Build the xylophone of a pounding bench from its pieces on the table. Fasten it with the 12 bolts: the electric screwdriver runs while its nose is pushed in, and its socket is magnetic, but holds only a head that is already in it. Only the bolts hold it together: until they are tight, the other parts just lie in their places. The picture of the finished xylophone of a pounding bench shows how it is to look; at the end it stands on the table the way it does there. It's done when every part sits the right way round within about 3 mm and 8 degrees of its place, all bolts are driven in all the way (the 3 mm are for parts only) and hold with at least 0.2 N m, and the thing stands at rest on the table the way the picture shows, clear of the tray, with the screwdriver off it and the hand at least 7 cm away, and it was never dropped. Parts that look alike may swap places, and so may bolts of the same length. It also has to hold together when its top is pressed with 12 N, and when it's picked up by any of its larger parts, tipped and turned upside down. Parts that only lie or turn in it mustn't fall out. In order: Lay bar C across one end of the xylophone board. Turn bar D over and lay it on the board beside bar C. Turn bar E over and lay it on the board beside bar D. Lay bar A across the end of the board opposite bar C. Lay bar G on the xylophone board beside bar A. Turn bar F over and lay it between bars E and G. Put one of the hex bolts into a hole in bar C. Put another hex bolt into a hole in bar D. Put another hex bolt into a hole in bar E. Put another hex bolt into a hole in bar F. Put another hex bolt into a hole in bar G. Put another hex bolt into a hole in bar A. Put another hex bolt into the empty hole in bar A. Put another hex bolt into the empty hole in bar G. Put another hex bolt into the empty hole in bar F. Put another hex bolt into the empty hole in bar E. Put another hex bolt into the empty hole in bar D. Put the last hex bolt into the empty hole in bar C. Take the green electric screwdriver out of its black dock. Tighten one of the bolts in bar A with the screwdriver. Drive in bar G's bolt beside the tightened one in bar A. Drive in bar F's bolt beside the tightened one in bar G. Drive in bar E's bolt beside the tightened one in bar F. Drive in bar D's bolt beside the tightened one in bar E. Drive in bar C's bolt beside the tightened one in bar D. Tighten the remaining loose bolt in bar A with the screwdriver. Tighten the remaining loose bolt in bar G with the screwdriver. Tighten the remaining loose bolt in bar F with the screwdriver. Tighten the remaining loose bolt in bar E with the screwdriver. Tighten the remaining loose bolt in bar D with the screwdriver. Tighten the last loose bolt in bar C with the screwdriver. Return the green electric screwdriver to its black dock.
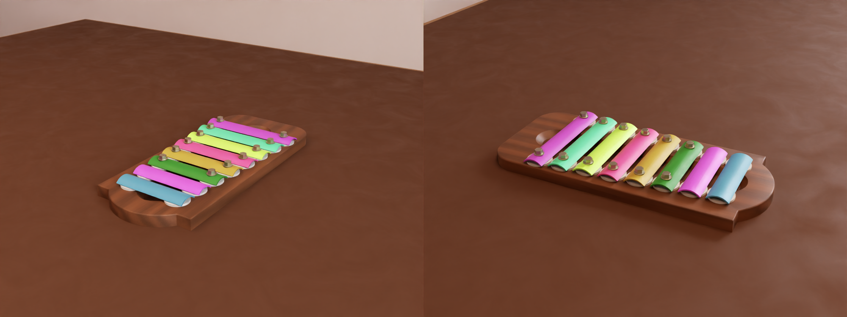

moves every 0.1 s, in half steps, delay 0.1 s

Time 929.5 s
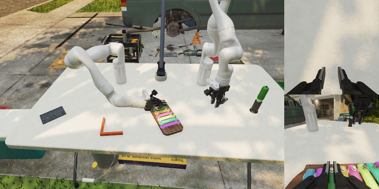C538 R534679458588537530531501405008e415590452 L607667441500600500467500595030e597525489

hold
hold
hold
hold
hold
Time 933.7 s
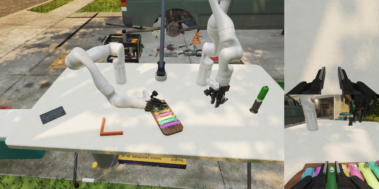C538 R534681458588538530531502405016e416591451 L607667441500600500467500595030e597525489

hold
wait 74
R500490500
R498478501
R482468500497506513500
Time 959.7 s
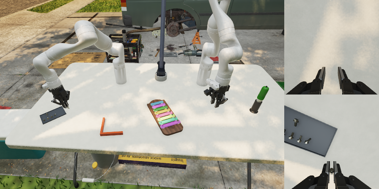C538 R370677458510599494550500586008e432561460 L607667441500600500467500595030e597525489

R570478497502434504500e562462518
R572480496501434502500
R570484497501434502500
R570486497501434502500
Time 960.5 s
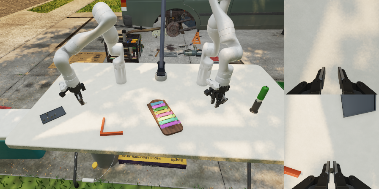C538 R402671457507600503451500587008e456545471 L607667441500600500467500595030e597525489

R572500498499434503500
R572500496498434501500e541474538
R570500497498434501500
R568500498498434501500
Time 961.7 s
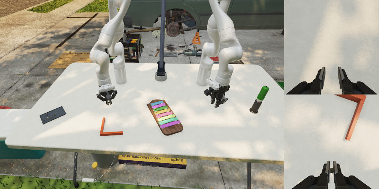C538 R446671454499600502408500461008e473530494 L607667441500600500467500595030e597525489

R570500497496434497500
R570500497498434496500
R572498496495434494500e501492515
R573500495493438490500
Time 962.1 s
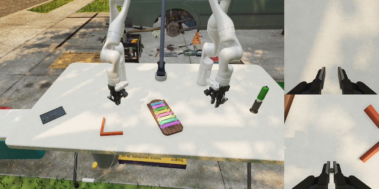C538 R459671454500600500432500426008e474528499 L607667441500600500467500595030e597525489

R568500498492450484500e458490505
R560498495491462478500e428488498
R555496495491468473500e414492493
R553498499491474469500e407500483
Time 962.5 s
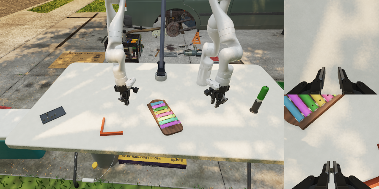C538 R473671453511599496465500406008e468526500 L607667441500600500467500595030e597525489

R548500499492478466500e400506478
R544500499494482465500e392516471
R546498498494482465500e384526463
R547500497495482462500
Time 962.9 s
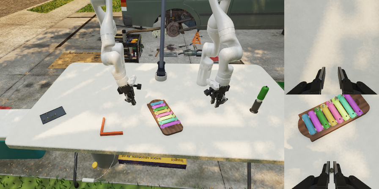C538 R485670453535594495485500401008e449527496 L607667441500600500467500595030e597525489

R548502499496480460500e378554451
R555502498499478456500
R567502496501474448500
R576504496505470442500
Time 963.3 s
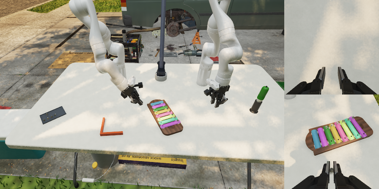C538 R495671453556583499499499400008e427537487 L607667441500600500467500595030e597525489

R576504496508468438500
R574506497511468441500
R568512498514472446500
R554520500512478461500
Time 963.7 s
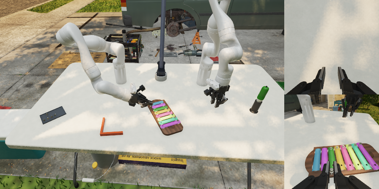C538 R512671452584550521524499403008e408565468 L607667441500600500467500595030e597525490

R528530502507488479500
R508528498
R500520500
R500508500502502499500
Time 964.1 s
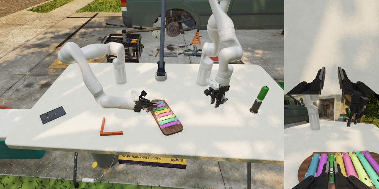C538 R518676452588537529532499405008e406586458 L607667441500600500467500595030e597525490

hold
hold
hold
hold
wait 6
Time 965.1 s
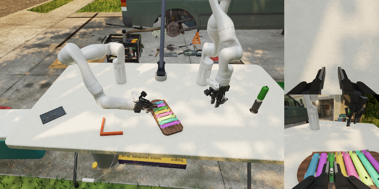C538 R518677452588536529531500405008e405587457 L607667441500600500467500595030e597525489

hold
hold
R500500500500498500500
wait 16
R500502500
R500504500
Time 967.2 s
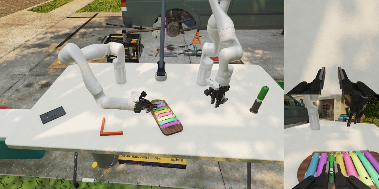C538 R518677452588536530532500405008e406587457 L607667441500600500467500595030e597525489

R500504500
R500504500
hold
R500502500
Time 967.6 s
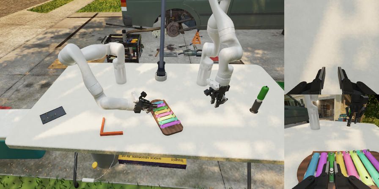C538 R518677452588536530532500405008e406588457 L607667441500600500467500595030e597525489

R500502500
R500504500
R500504500
R500504500
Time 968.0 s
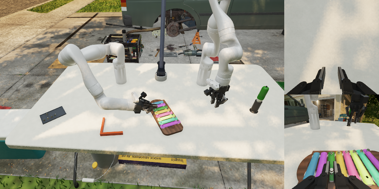C538 R518678452588536530532500405008e406588457 L607667441500600500467500595030e597525489

R500502500
hold
hold
hold
hold
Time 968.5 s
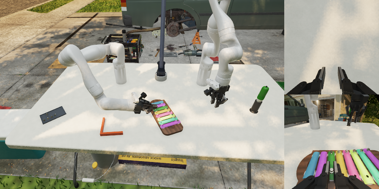C538 R518679452588536530532500405008e406589457 L607667441500600500467500595030e597525489

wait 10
R500502500
R500504500
R500504500
R500504500
R500504500
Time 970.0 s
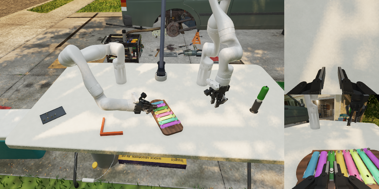C538 R518679452588536530532500405008e406589457 L607667441500600500467500595030e597525489

R500504500
hold
R500502500
R500502500
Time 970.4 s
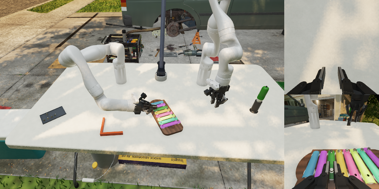C538 R518680452588536530532500405008e406590456 L607667441500600500467500595030e597525489

R500504500
hold
hold
R500502500
hold
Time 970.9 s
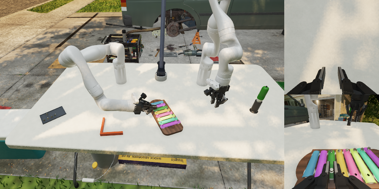C538 R518680452588536530532500405008e406590456 L607667441500600500467500595030e597525489

hold
hold
hold
hold
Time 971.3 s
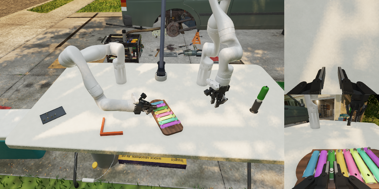C538 R518680452588536530532500405008e405590456 L607667441500600500467500595030e597525489

hold
hold
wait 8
R500502500500500500508
hold
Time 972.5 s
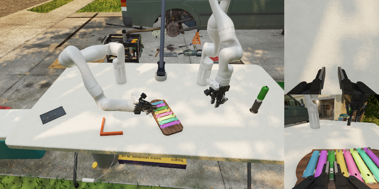C538 R518680452588536530532500405008e405590456 L607667441500600500467500595030e597525489

hold
hold
hold
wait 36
R500494500
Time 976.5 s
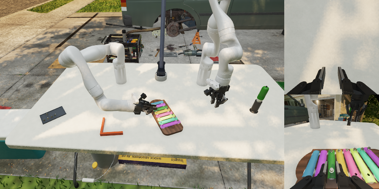C538 R518680452588536530532500405016e405591456 L607667441500600500467500595030e597525489

R500484500
R490472498497502504500
R467466496496506511500
R441468493495510518503
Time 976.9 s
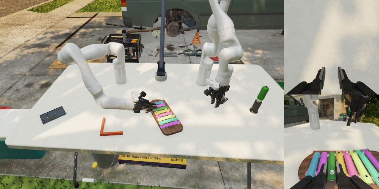C538 R516676452588538529531499405016e405587458 L607667441500600500467500595030e597525489

R417474494494514523503
R403478494494516528503
R398482492493516530496e501394575
R400486496494516529500
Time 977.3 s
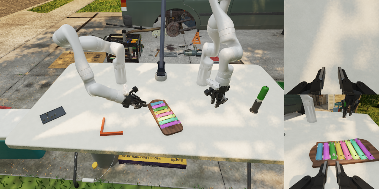C538 R501672451583552519522500403019e401568470 L607667441500600500467500595030e597525489

R399492494495516531500
R396496493495516531500
R397498495497516530500
R395500496498518532500e538438550
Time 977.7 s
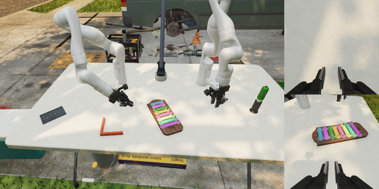C538 R477669449570571506509499400015e404549485 L607667441500600500467500595030e597525489

R399500494500516531500
R398500492501516533500
R399502494502516532500
R399502494502516532500
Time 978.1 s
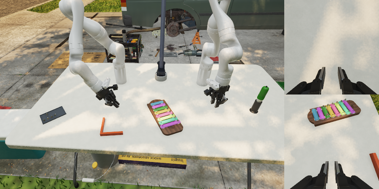C538 R458670448555584499498500400015e411538495 L607667441500600500467500595030e597525490

R397502495502516532500
R396502493502516532500
R397502490505516533500
R398502492507516532500
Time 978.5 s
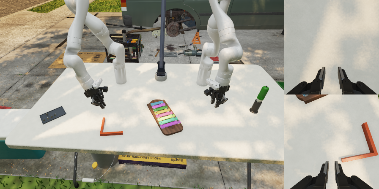C538 R436670447534594495486499401015e418532499 L607667441500600500467500595030e597525490

R396500493507516532500
R394502494507516532500
R397502490509516531500e536506469
R397502490511518530500
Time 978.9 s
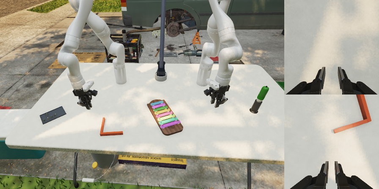C538 R412670446510599497472499404015e423531497 L607667441500600500467500595030e597525490

R398502492511522526500
R399504494508526521500
R399504494506530513500
R400508496504534507500
